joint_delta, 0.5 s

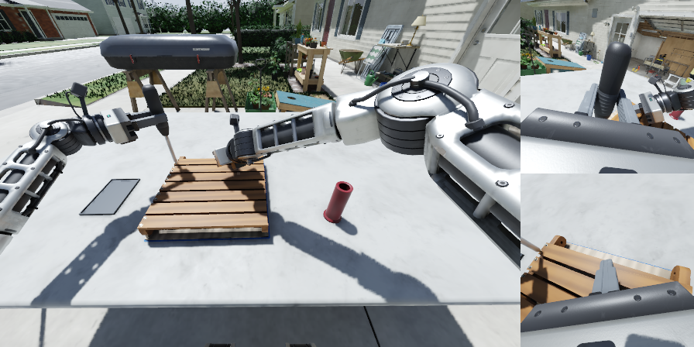R joints 101 -2 -124 71 -124 28 77, 612 113 69, 67 41 -62, 53 -85 0, 0. L joints 39 48 -15 81 -60 50 -61, 600 278 217, 65 -76 -2, -76 -65 0, 34. Torso joints 283. Base. Head 0 40. Camera 123 0 406, 77 0 -64, 0 -100 0

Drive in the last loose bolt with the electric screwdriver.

R490492490487525494481501 L494495500489501505489490 T499 E501500
